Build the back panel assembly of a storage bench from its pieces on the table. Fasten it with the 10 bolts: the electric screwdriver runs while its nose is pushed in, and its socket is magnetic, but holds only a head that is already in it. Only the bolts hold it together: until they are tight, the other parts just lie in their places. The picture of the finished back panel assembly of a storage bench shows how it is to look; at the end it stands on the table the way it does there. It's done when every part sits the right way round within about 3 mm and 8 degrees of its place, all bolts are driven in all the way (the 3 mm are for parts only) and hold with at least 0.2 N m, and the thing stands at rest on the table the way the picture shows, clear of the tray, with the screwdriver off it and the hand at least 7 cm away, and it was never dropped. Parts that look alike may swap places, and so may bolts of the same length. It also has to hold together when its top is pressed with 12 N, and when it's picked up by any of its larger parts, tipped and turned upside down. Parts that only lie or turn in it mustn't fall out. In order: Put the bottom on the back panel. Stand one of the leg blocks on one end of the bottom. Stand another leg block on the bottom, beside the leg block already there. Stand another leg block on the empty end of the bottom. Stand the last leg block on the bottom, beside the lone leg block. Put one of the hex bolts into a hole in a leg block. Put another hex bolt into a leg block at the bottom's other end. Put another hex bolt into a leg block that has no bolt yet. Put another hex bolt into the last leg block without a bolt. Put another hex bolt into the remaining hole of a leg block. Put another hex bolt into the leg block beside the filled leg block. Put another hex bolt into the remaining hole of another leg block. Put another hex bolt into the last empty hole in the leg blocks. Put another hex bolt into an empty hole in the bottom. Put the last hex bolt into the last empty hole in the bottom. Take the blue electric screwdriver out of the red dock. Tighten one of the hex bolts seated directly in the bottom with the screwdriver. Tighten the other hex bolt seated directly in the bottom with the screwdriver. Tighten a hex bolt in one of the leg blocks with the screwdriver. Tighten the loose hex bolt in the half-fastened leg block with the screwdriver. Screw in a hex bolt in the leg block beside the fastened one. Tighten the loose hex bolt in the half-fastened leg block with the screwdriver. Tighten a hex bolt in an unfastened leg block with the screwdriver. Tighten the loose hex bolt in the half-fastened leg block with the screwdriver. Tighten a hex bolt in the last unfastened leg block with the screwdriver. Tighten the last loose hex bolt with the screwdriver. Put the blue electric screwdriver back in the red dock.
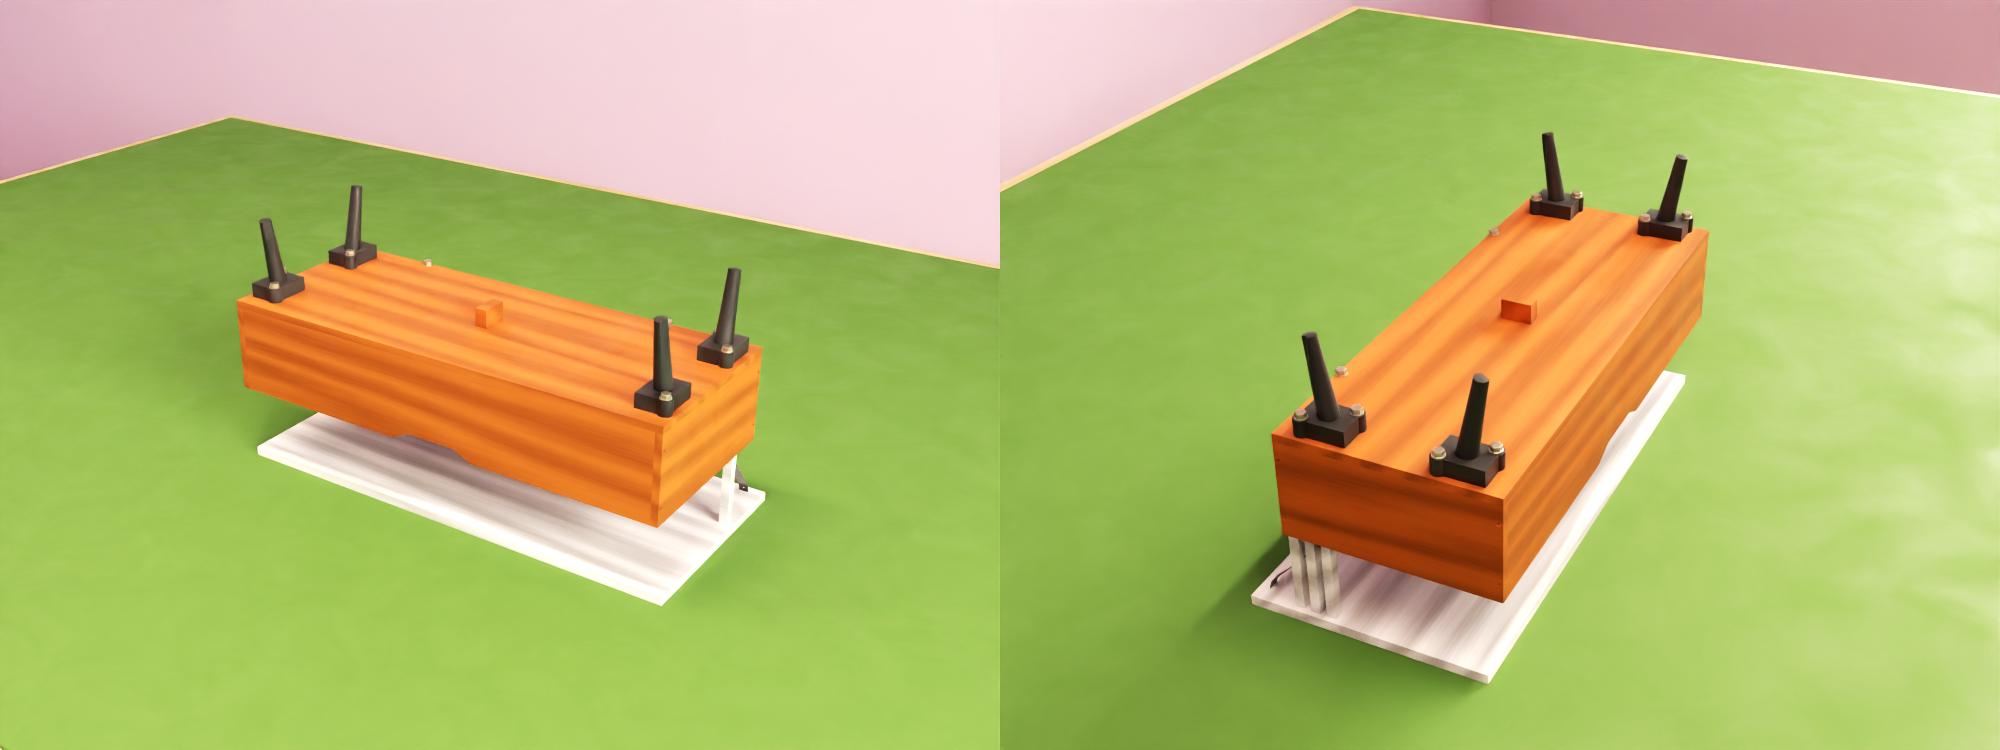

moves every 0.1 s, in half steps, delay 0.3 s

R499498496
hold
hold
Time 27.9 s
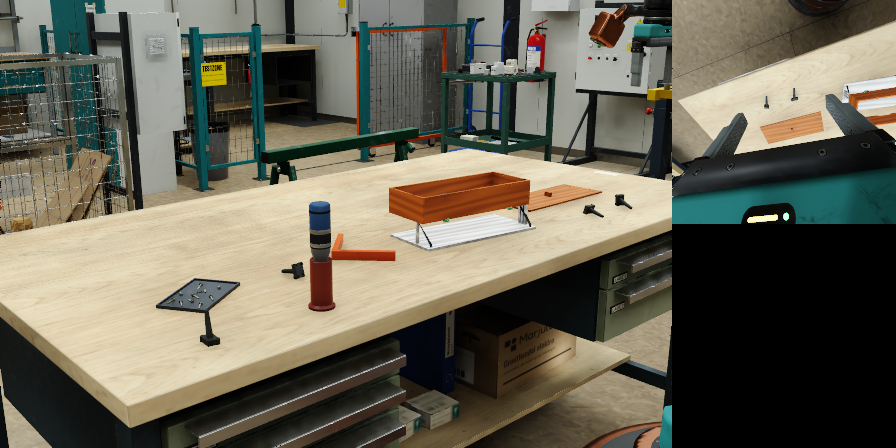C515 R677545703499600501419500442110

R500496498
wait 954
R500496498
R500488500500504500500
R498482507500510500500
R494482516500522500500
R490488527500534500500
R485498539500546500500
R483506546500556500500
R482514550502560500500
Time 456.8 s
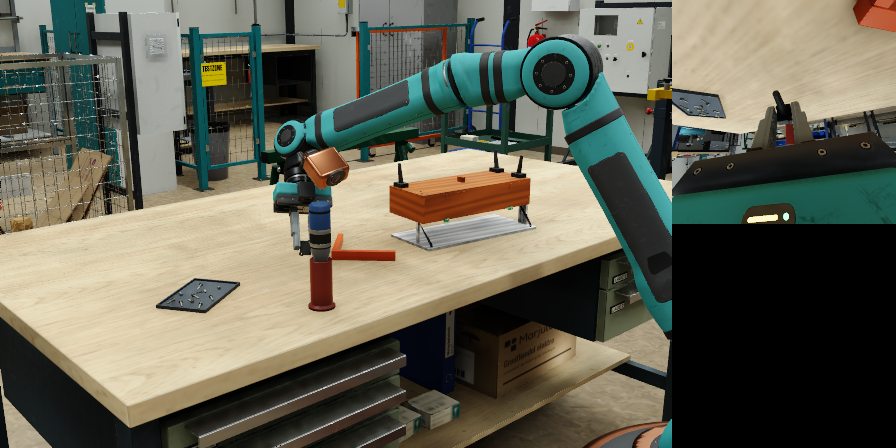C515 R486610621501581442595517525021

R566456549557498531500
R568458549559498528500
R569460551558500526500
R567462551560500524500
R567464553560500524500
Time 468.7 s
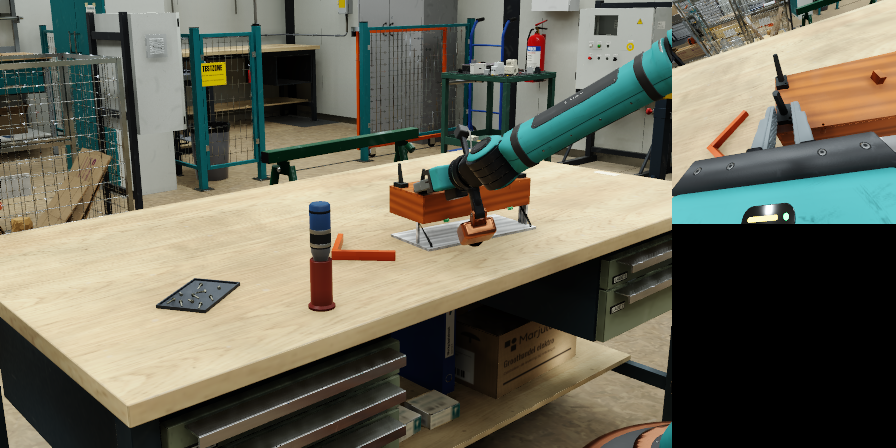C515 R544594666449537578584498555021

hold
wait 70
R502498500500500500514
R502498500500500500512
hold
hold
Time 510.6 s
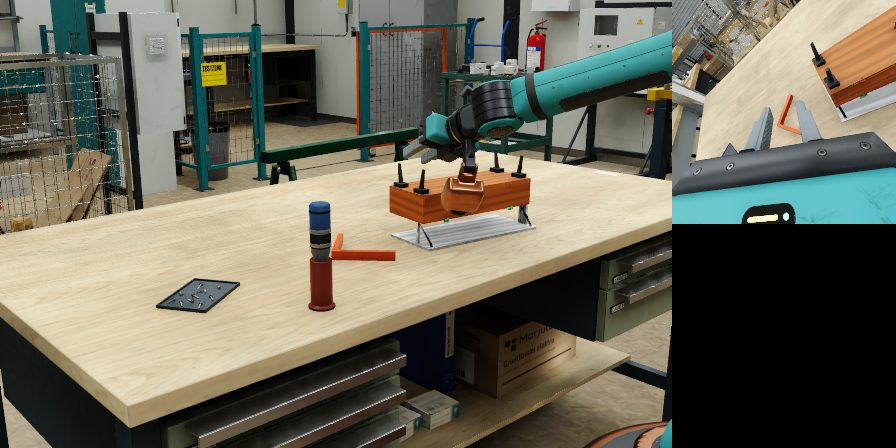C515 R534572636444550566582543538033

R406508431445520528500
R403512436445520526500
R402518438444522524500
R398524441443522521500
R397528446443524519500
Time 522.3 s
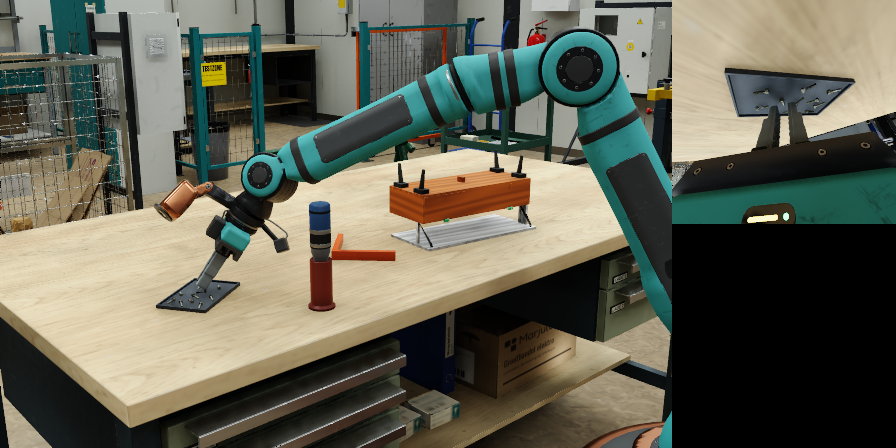C515 R436622593444582493514501401013

hold
hold
R504498499
R504498499
R502498500500500500487
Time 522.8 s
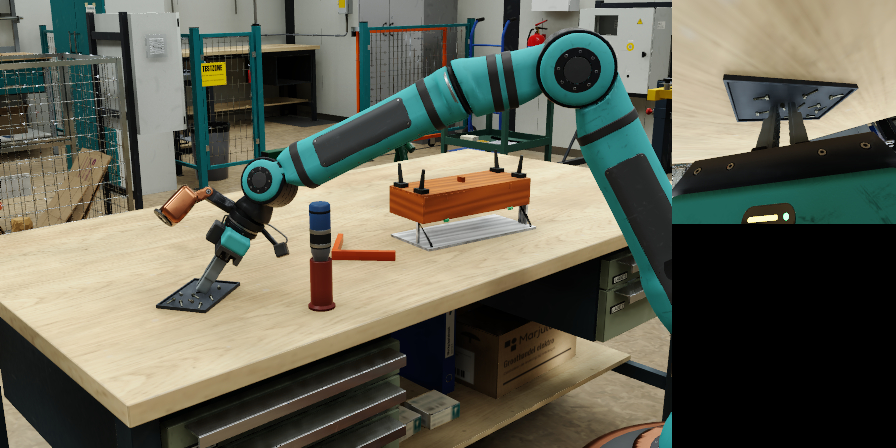C515 R436623593444582493514501401013

hold
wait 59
R502490500
R504480499
R509462504
R519444512
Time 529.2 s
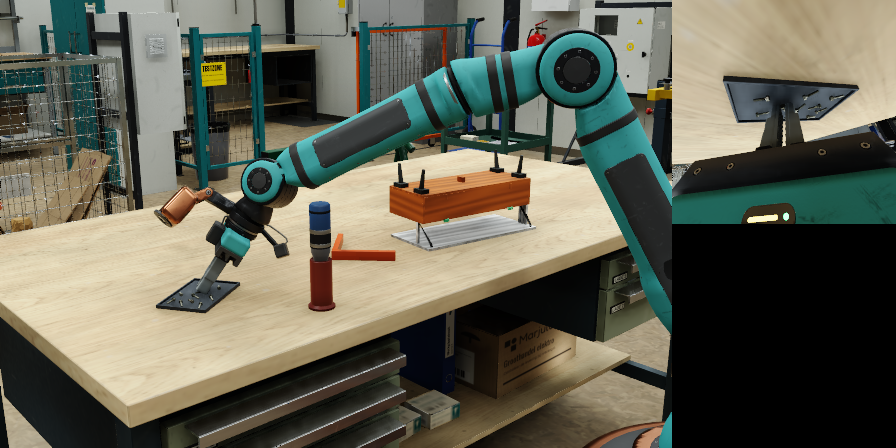C515 R436624593444583493514501401006

R539428525498504500500
R559418537494510501500
R576418547486524502500
R586424553479538499500
R589434558473548499500
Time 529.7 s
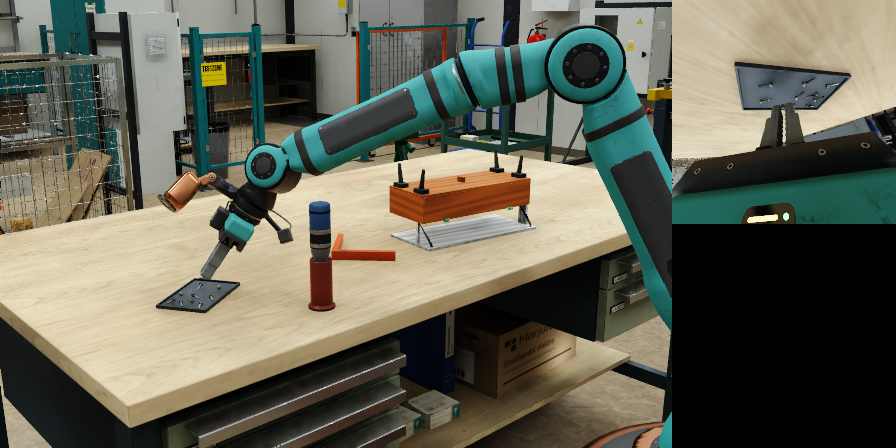C515 R440614596444582493513500401006

R589438558471552499500
R591446557469554502500
R591448557469554502500
R593452559469554502500
R596454562469554502500
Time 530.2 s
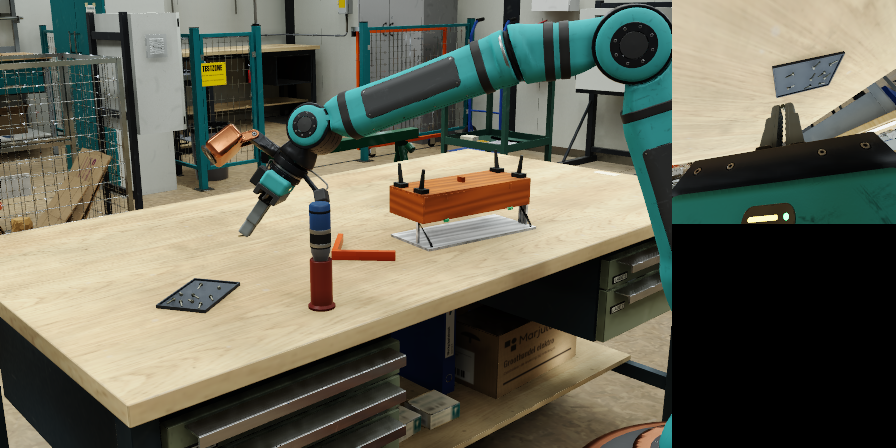C515 R461597610441581496477479405006

R596456562468554502500
R597458564468554502500
R597460566468554504500
R599462566468554504500
R602464567466554504500
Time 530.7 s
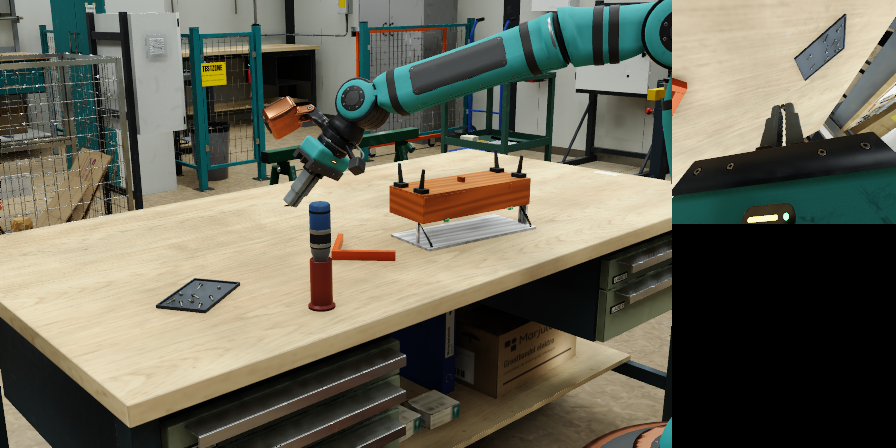C515 R480588622439579500445458428006

R602466567466554504500
R602468569467554506500
R602470567467552506500
R602474569465552507500
R600478569465552507500
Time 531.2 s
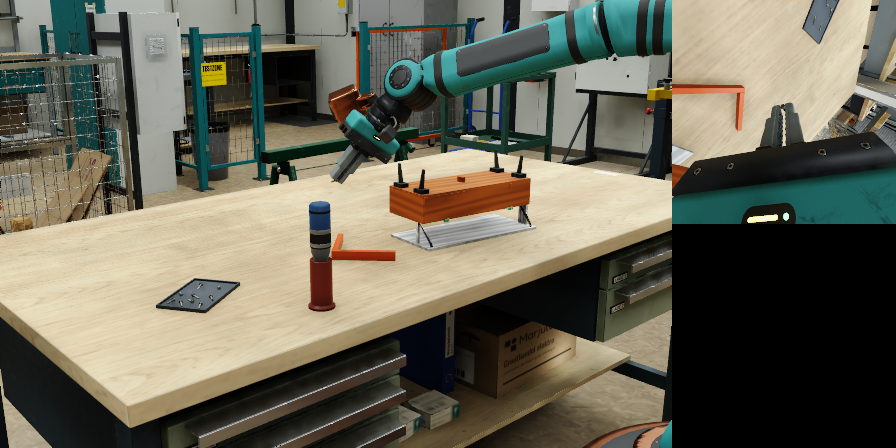C515 R503581638437577504425440470006

R600478569465552509500
R602478569465552509500
R603482571465552509500
R601486573465550509500
R601488573463550509500
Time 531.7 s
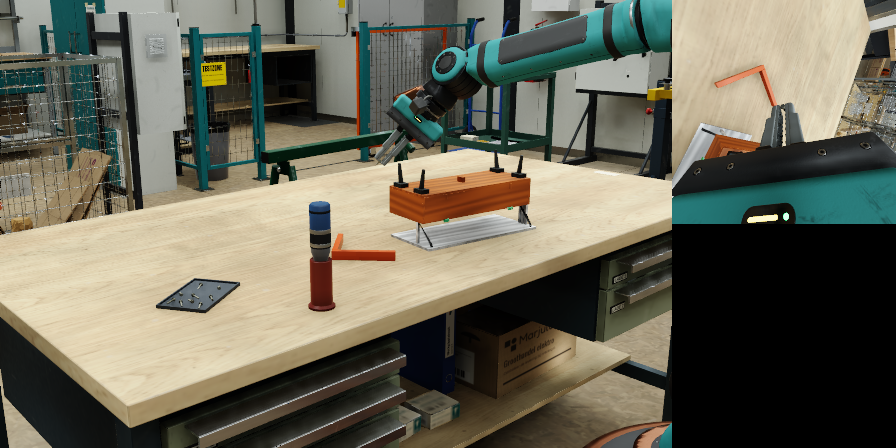C515 R526575653434575509428434520006

R601490573463550509500
R601492571464550511500
R599496574464550511500
R599500574464550513500
R599502572462550514500
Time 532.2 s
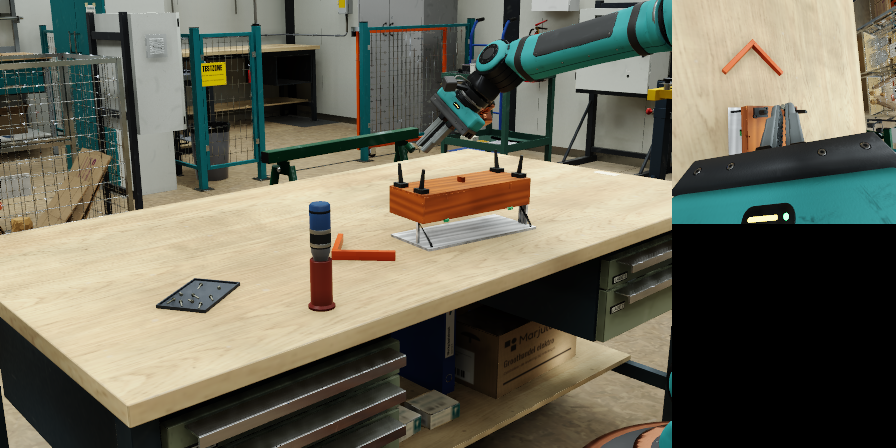C515 R549573670432572514450441563006

R599504572462548514500
R597506572462548514500
R593510573462548514500
R591514574460548514500
R591518576463546516500
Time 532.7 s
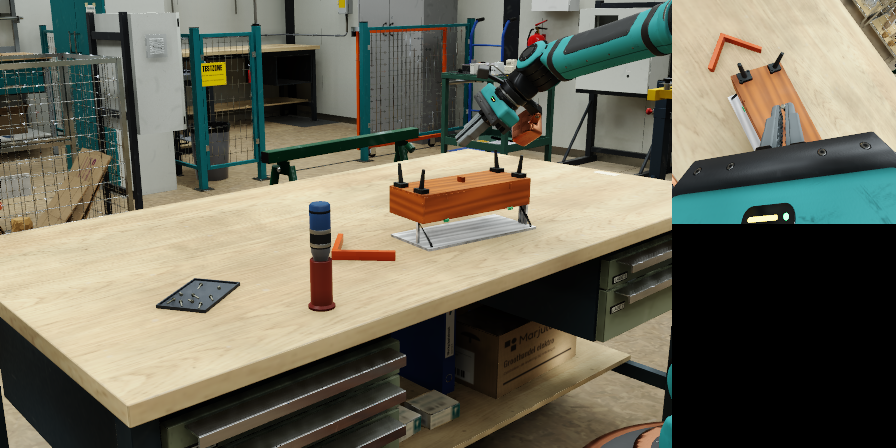C515 R571573686431569519486461591006

R592524578465544515500
R586532577472536513500
R578538573480526509500
R559544563489514505500
R538546550
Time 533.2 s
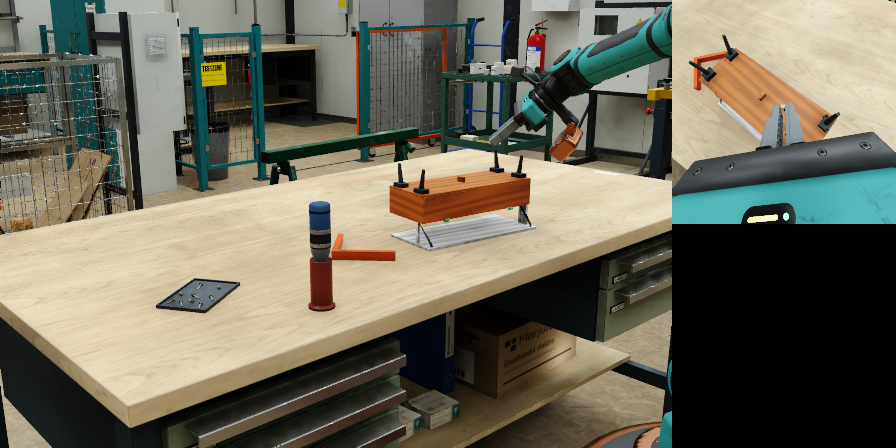C515 R594578705430567524526493596006

R515540533
R501530518
R494520508
R492512502
R494506500
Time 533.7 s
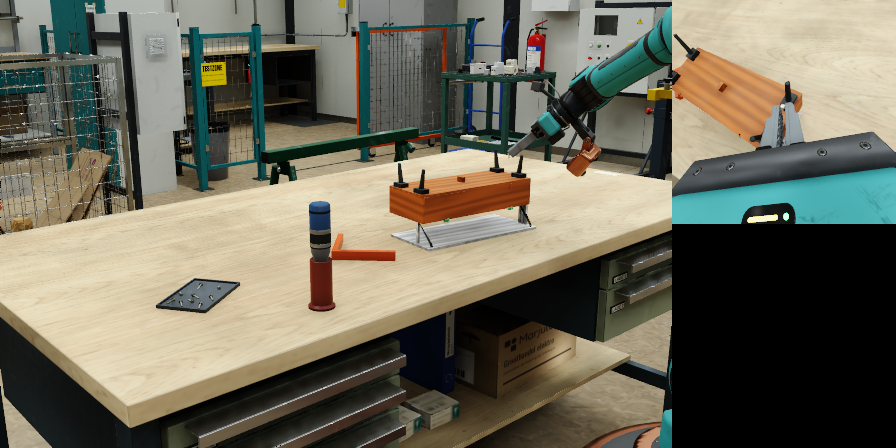C515 R602587716429566525532499595006

hold
hold
hold
hold
hold
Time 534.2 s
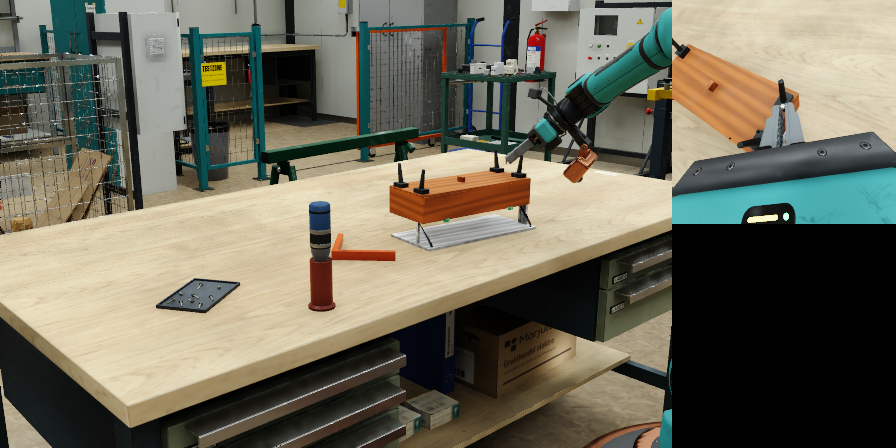C515 R601590717430567525532498595006

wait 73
R496500499
R491502498
R489504499
R489504499
R494504500
R496504499
hold
R500502498
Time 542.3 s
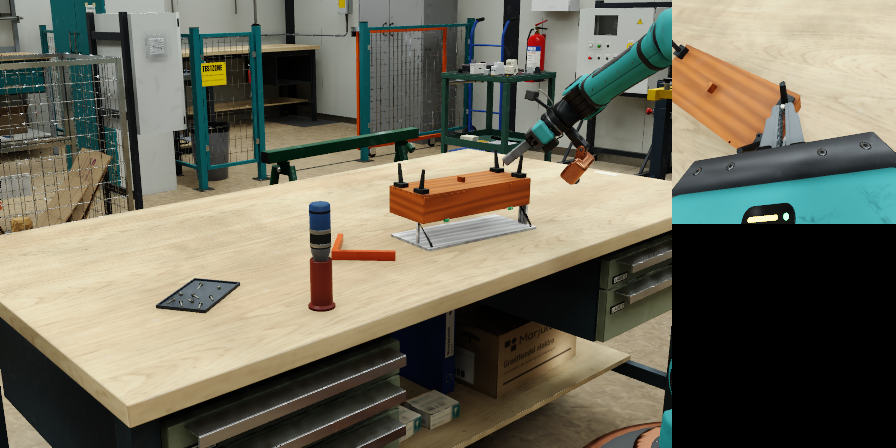C515 R599591717430567525532498595006

hold
hold
R500498498
hold
hold
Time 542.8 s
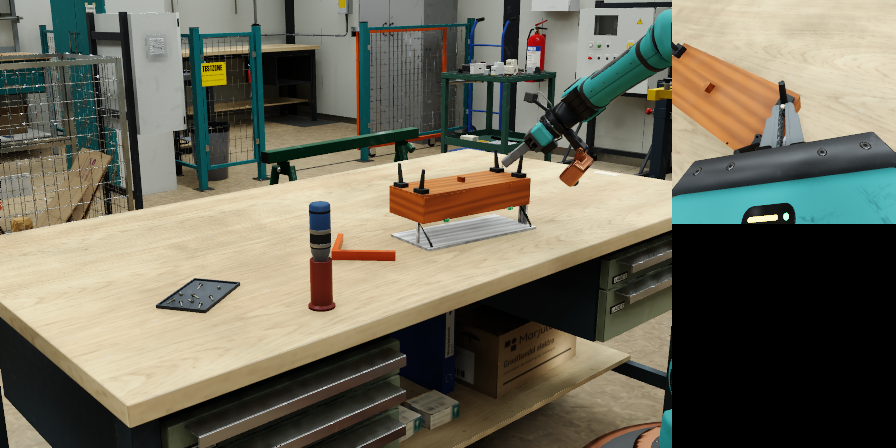C515 R599592717430567525532498595006

R499498496
hold
hold
R501498498
R502498500
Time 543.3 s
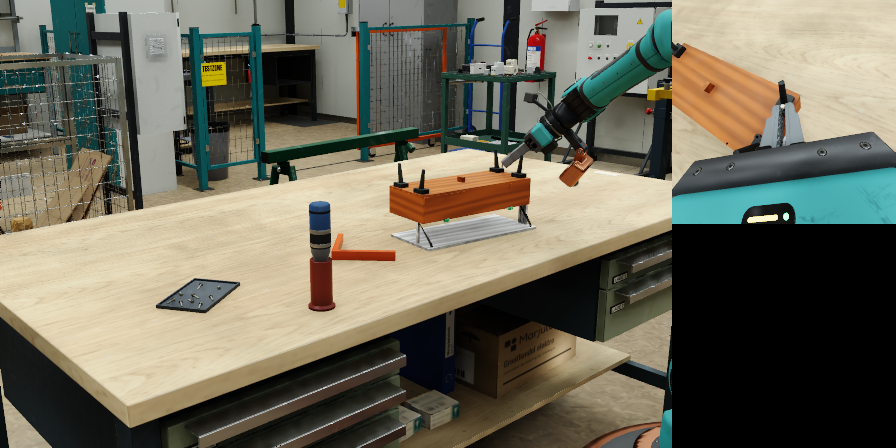C515 R599592717430567525532498595006

R500498500
hold
R500498498
hold
R499500496
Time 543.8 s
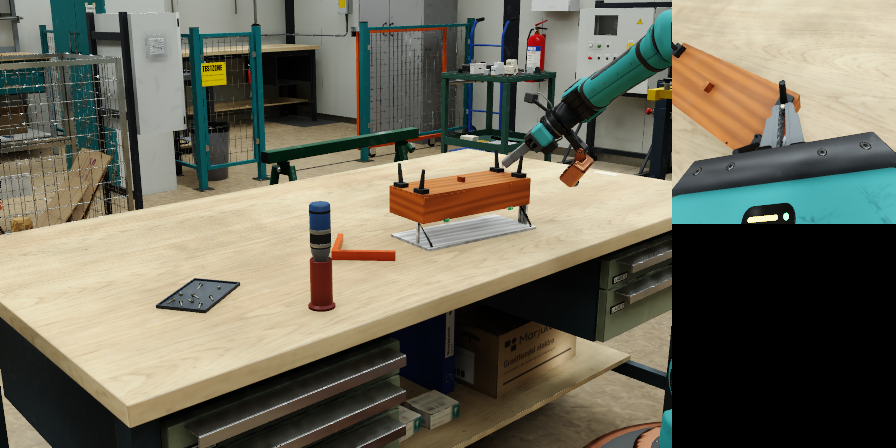C515 R599593717430567525532499595006

R499498496
hold
hold
hold
hold
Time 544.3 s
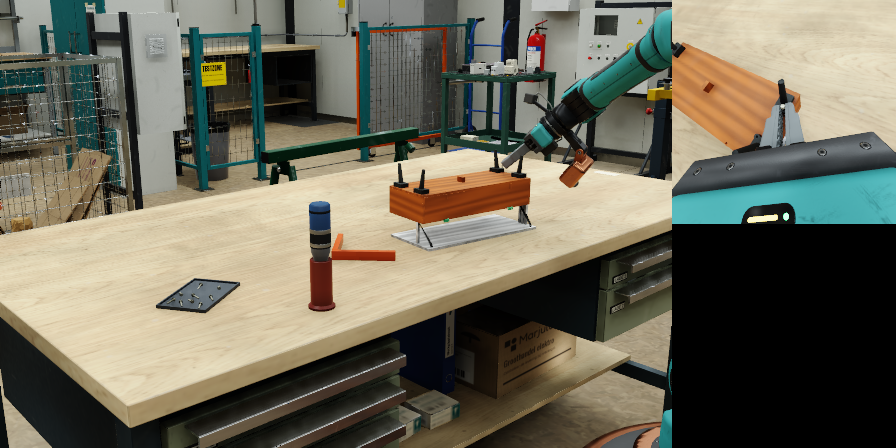C515 R599593717430567525532498595006

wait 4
R500498498
R500500498
R500502498
R500504498
R500504498
R500504498
R500504498
R500502498500500500514
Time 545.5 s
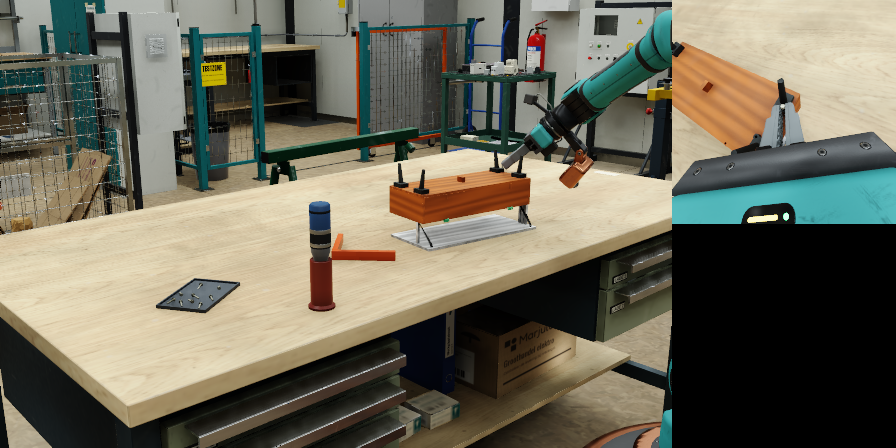C515 R599594717430567525532499595006

R500502498500500500505
hold
hold
R501496496
hold
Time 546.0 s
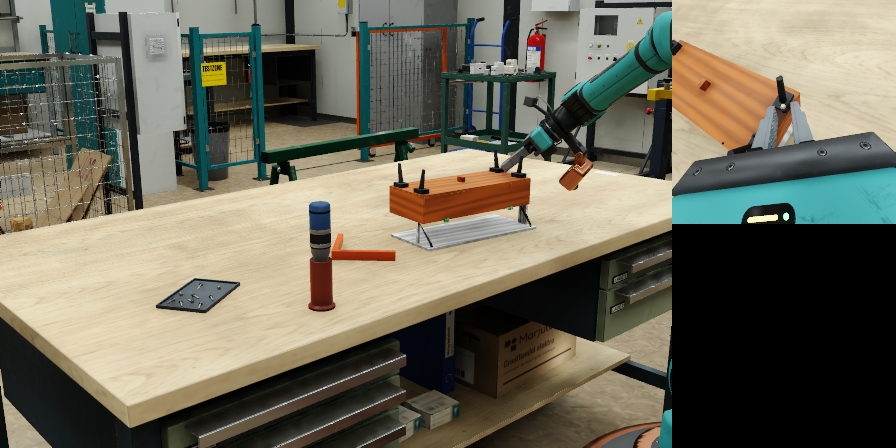C515 R599595717430567525532499595011

hold
hold
hold
hold
hold
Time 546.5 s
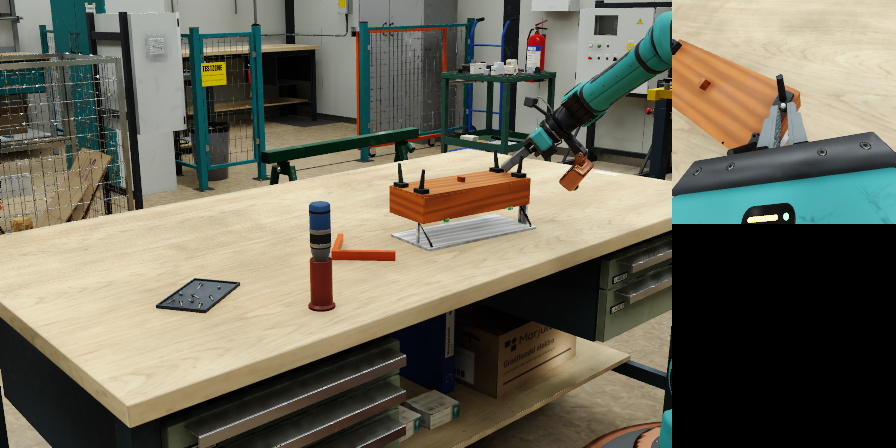C515 R599595717430567525532499595011

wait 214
R501494498
R505486495
R508472492
R509458485
R496446476
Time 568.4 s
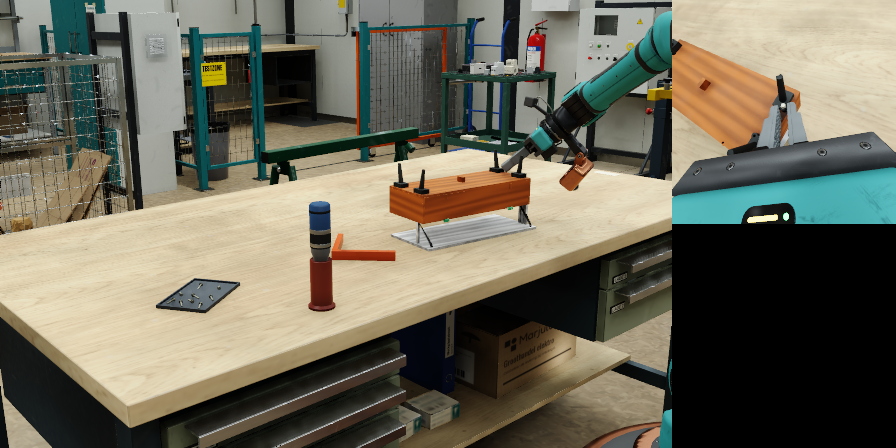C515 R599594717430567525532499595011

R471438460
R444436442
R422442429
R410452424
R406462421
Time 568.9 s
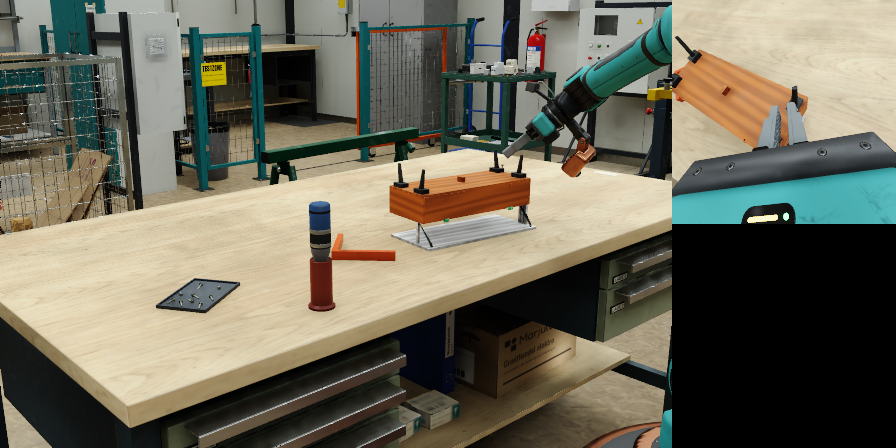C515 R596583710430567525532499595011

R404468421
R402474422
R400476422506496499500
R398480423513492495500
R398482425522486490500
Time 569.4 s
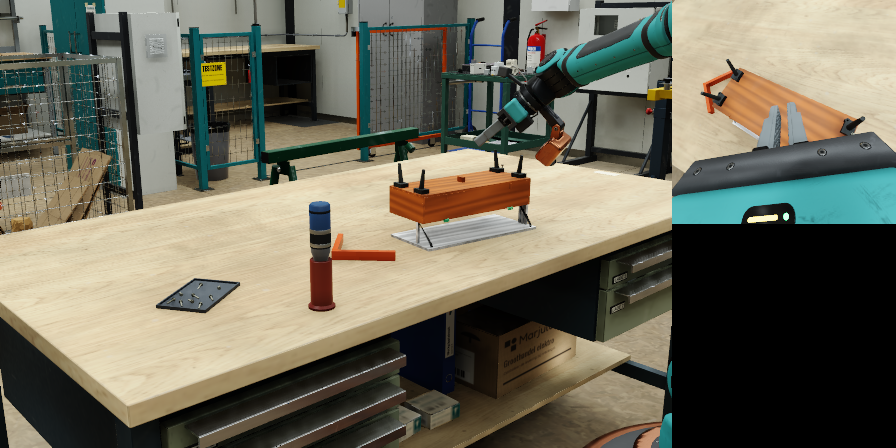C515 R575575693430567525532499595011

R398488425531480484500
R399492427538474480505
R401492426542472477500
R401496426543470475497
R399500427543470475500
